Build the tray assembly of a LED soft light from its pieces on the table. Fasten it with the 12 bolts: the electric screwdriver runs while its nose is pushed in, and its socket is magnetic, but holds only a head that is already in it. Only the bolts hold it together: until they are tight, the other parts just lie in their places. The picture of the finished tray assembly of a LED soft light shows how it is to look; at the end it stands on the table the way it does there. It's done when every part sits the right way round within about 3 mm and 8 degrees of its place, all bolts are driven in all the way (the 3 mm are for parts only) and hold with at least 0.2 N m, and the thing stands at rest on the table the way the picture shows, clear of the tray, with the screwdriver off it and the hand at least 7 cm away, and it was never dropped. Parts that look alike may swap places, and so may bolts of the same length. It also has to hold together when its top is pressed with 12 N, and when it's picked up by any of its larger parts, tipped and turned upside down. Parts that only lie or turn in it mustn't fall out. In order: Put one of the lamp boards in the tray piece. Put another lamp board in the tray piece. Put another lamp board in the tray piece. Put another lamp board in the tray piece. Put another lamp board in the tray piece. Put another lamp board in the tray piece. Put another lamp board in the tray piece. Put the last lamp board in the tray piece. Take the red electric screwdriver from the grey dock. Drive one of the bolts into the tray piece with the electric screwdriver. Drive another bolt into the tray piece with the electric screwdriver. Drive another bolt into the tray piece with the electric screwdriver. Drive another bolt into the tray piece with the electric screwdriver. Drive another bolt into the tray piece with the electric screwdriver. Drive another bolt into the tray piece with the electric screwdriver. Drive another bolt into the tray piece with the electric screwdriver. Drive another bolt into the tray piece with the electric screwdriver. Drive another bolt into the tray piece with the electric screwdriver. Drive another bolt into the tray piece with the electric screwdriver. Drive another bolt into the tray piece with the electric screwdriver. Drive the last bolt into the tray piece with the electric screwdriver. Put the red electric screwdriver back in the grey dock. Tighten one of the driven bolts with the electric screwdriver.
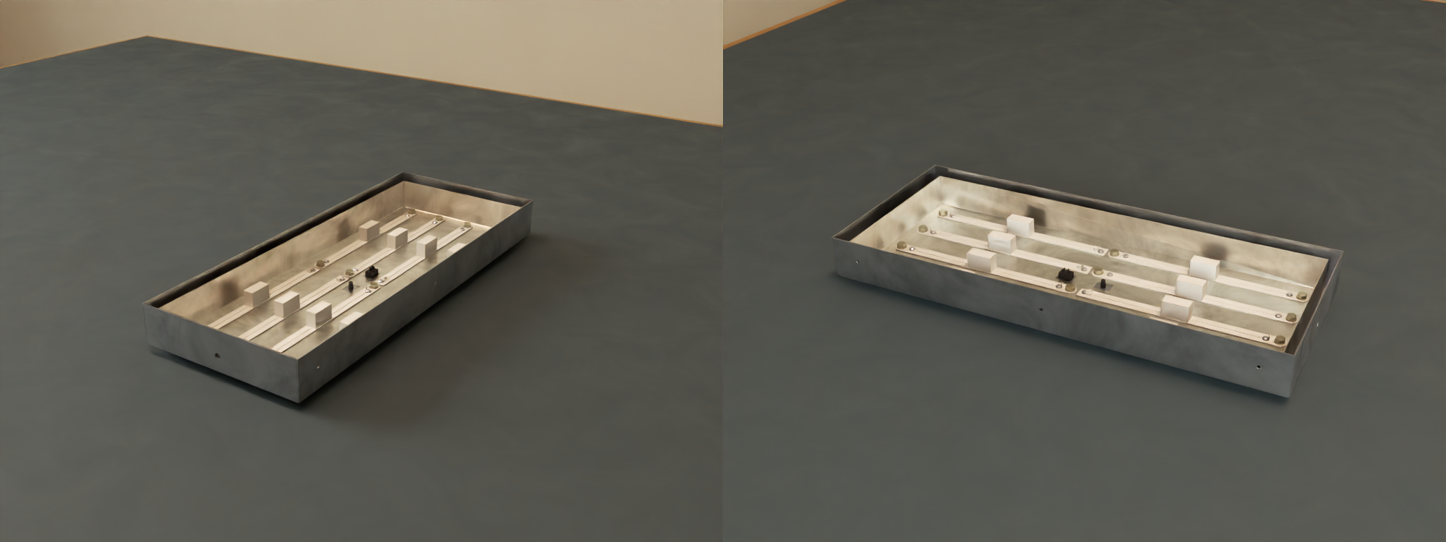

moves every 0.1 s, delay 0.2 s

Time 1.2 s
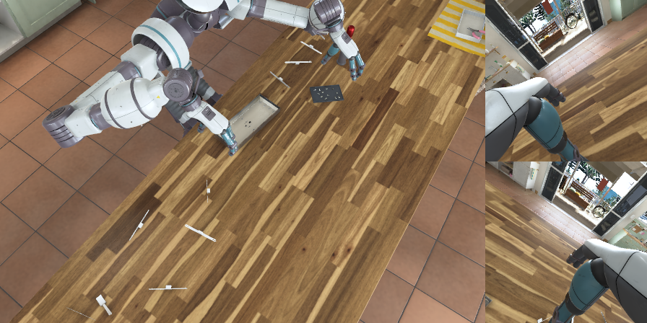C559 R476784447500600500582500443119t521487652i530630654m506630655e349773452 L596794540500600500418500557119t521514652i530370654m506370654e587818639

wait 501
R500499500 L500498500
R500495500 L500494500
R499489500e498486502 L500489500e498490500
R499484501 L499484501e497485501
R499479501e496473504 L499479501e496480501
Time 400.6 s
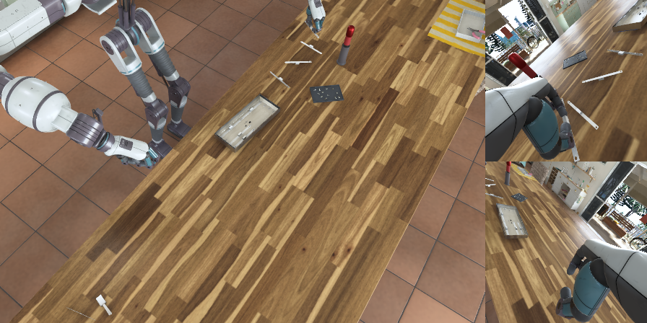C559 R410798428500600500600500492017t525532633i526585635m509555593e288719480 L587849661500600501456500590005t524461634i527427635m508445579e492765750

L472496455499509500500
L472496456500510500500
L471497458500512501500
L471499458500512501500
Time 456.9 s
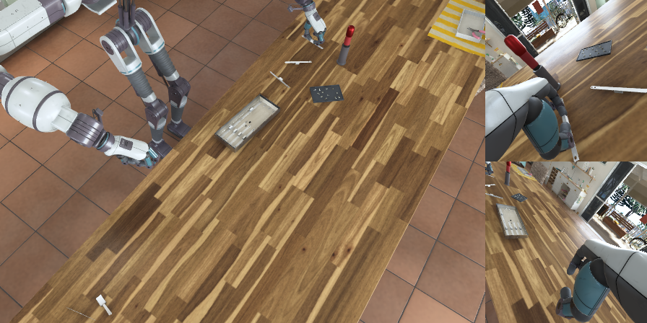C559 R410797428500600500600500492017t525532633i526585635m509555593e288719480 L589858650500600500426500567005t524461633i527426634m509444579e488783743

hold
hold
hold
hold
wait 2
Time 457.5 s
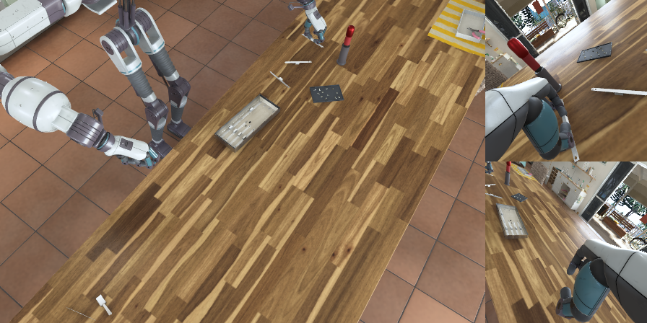C559 R411798428500600500600500492017t525532633i526585635m509555593e288719480 L589857650499600500426500567005t524461633i527427635m509444579e488781744

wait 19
Li501504498
hold
hold
hold
hold
hold
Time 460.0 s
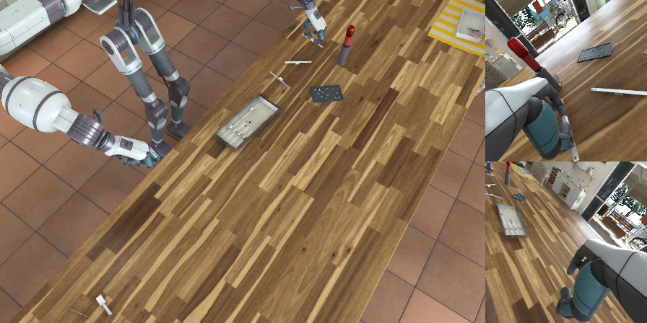C559 R411798428500600500600500492017t525532633i526585635m509555593e288720480 L589857650499600500426500567005t524461633i527427635m509444579e488781744

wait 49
Le502496501
Le507486503
Le511477505
L500500500e513475505
L500500500500500500500e512476503
L500500500e511477502
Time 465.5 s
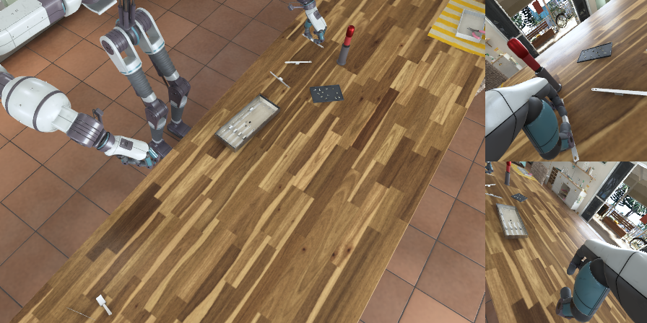C559 R411797428500600500600500492017t525532633i526585635m509555593e288719480 L589856650500600500426500567005t524461633i527427635m509444579e491776745

Le510477502
Le510481501
Le509482501
Le508483500
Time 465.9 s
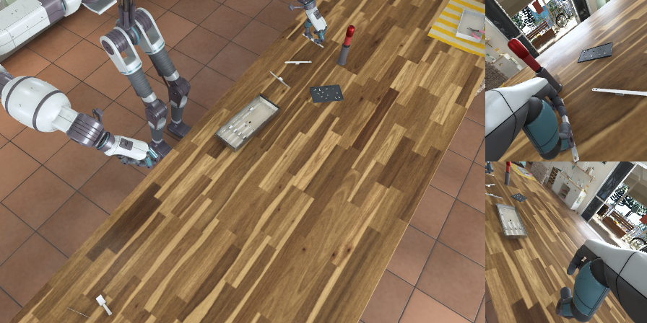C559 R410798428500600500600500492017t525532633i526585635m509555593e288719480 L589857650500600500426500567005t524461633i527427635m509444579e495767746

Le508484499
Le507485499
Le507486498
Le506487498
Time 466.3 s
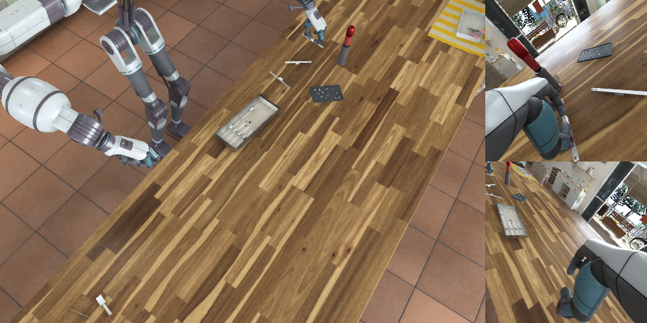C559 R411797428500600500600500492017t525532633i526585635m509555593e288720480 L589856650500600500426500567005t524461633i527427635m509444579e499760746

Le506488498
Le506489498
Le506489498
Le506489498
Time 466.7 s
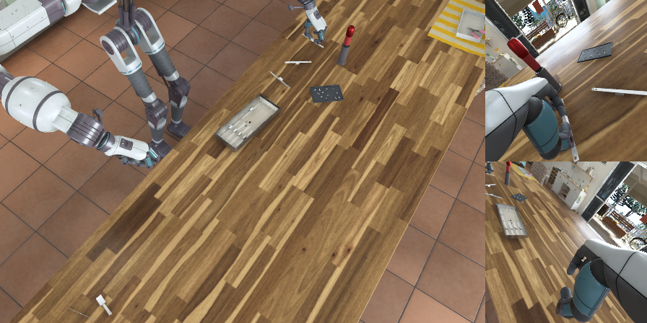C559 R411798428500600500600500492017t525532633i526585635m509555593e288719480 L589857650500600500426500567005t524461633i527427635m509444579e502754745

Le505490498
Le505490498
Le505490497
Lt501497500e505491497
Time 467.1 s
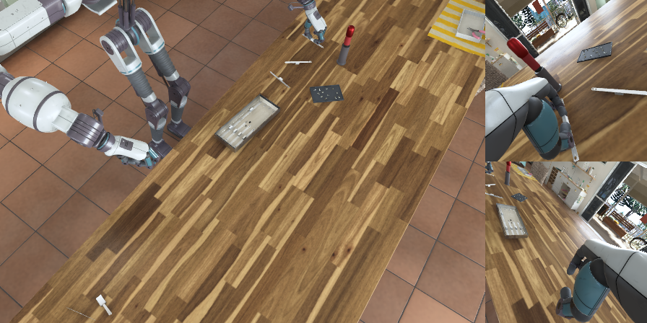C559 R411798428500600500600500492017t525532633i526585635m509555593e288720480 L589857650500600500426500567005t524461633i527427635m509444579e504750744

Le504491497
Lt501497499e504492497
Le505491497
hold
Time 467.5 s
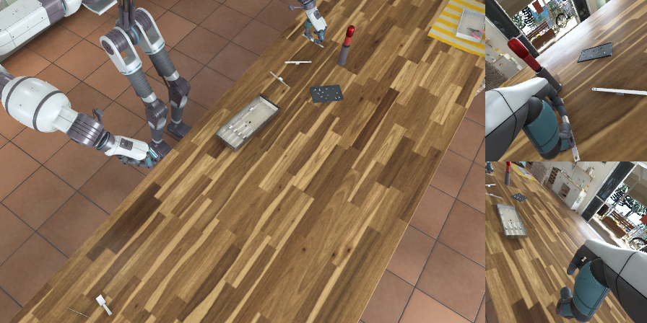C559 R411798428500600500600500492017t525532633i526585635m509555593e288720480 L589857650500600500426500567005t524461634i527427635m509444579e506746743

Le504492497
Le505489496
Le506489495
hold
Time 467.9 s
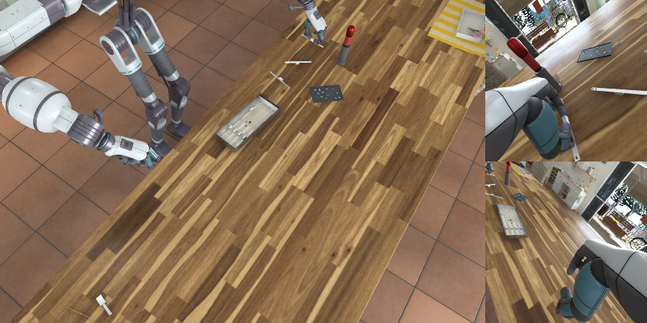C559 R411798428500600500600500492017t525532633i526585635m509555593e288720480 L589857650500600500426500567005t524461634i527427635m509444579e507743742

Le504492497
Le505490495
Le506489495
Le505490495
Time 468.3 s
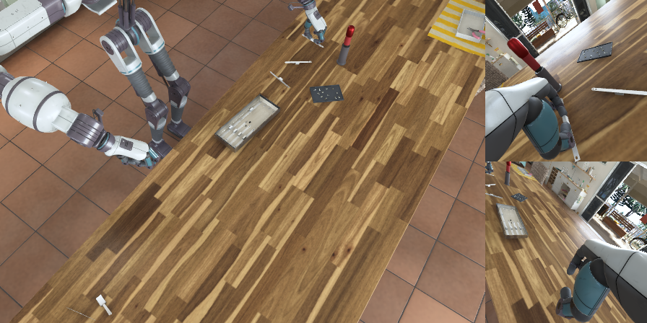C559 R411798428500600500600500492017t525532633i526585635m509555593e288720480 L589857650500600500426500567005t524461634i527427635m509444579e509739741

Le505492495
Le505489495
Le506490494
hold
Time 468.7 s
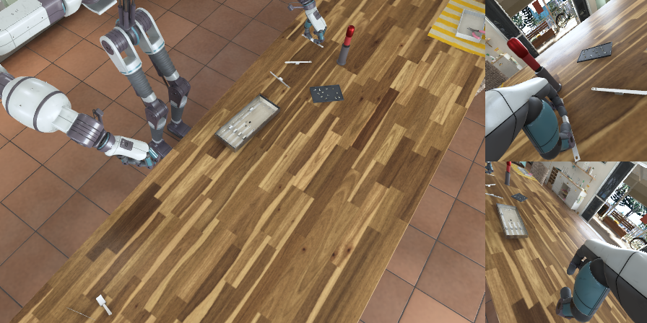C559 R411797428501600500600499492017t525532633i526585635m509555593e288719480 L589856650500600500426500567005t524461634i527427635m509444579e511735739

hold
hold
hold
hold
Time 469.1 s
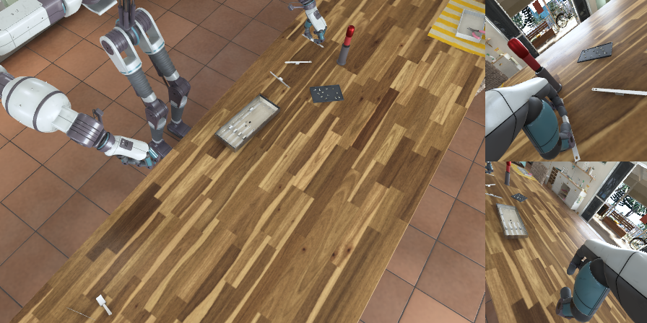C559 R411798428500600500600500492017t525532633i526585635m509555593e288720480 L589856650500600500426500567005t524461633i527427635m509444579e513732737

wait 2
L499496498
L498491496
L492486485500499500500
L484484472500498500500
L478485461500495500500
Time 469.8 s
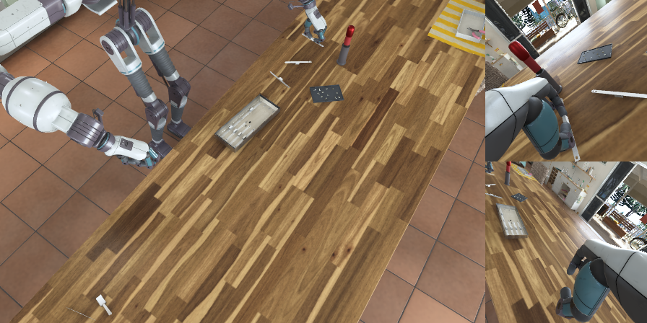C559 R411798428500600500600500492017t525532633i526585635m509555593e288720480 L589854649500600500426500567005t524461633i527427635m509444579e513732738

L475487457500491500500
L474491455500487500500
L474493455500484500500
L474495455500481500500
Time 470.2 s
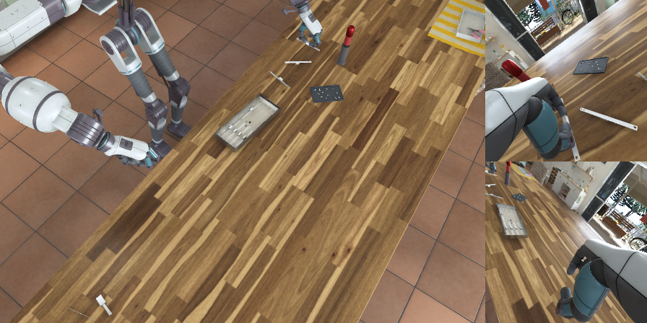C559 R410798428500600500600500492017t525532633i526585635m509555593e288720480 L579848633500600500420500560005t524461634i527427635m509444579e513733737

L475497454500479500500e520511465
L475498454500478500500
L475499453501477500500
L473501453501477500500e523516445
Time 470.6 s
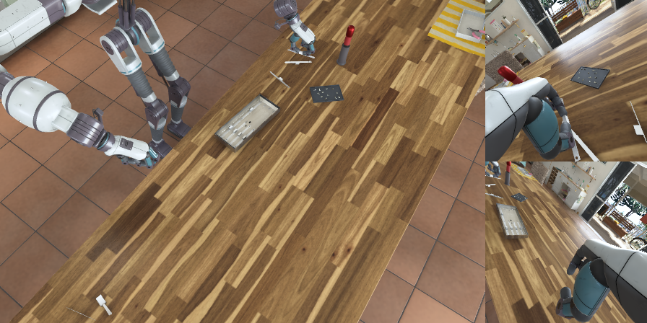C559 R411797428500600500600500492017t525532633i526585635m509555593e288720480 L569846614499600499406500535005t524461634i527427635m509444579e520738726

L473500453501477500500
L474499454501477500500e519515437
L474501454501477500500
L474501454502477500500
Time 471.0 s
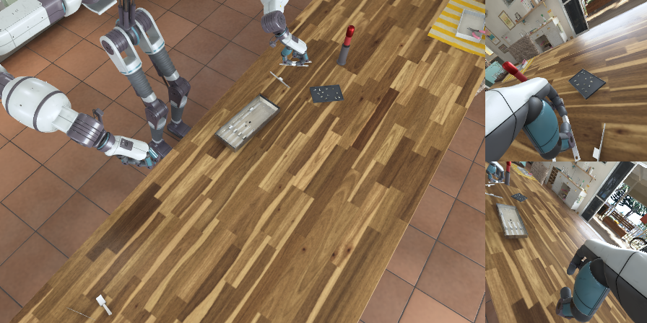C559 R411798428500600500600500492017t525532633i526585635m509555593e288719480 L558846594500600499400500502005t524461634i527427635m509444579e529745705

L474502454502477500500e508516429
L474503454501477500500e504511427
L474503454501477500500
L474503454502477500500e493519431
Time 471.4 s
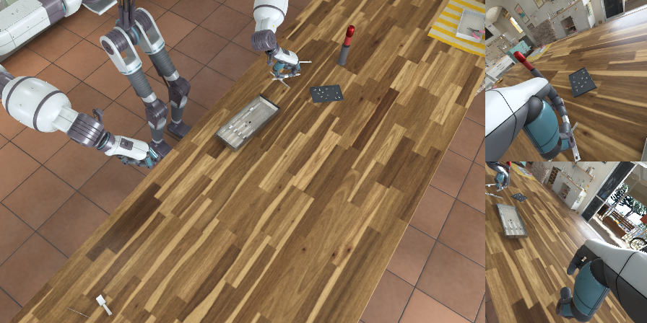C559 R411798428500600500600500492017t525532633i526585635m509555593e288720480 L548846575500600499405500469005t524461634i527427635m509444579e534752679

L473506454502477501500
L474506453501479500500e485521436
L474508454501482500500
L475509455501486500500e480517444
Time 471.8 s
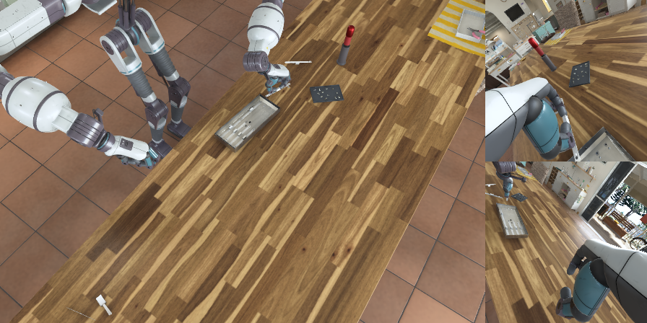C559 R411798428500600500600500492017t525532633i526585635m509555593e288720480 L537847556500600500421500439005t524461633i527427635m509444579e531760651

L474511455500490500500
L477515460500494500500
L480522467500496500500e478514463
L488525479
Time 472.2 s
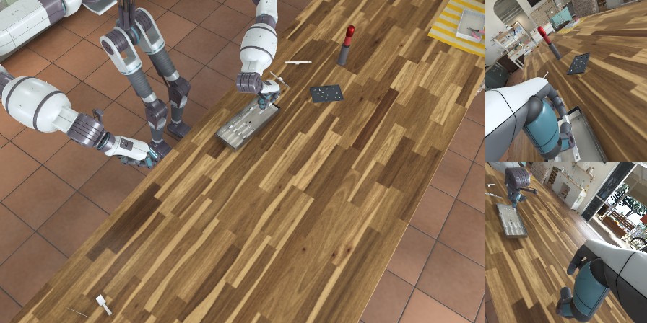C559 R411798428500600500600500492017t525532633i526585635m509555593e288720480 L527852537500600500433500425005t524461633i527427635m509444579e523768627

L495525491
L500520500t500496499
L501513502
L501505501
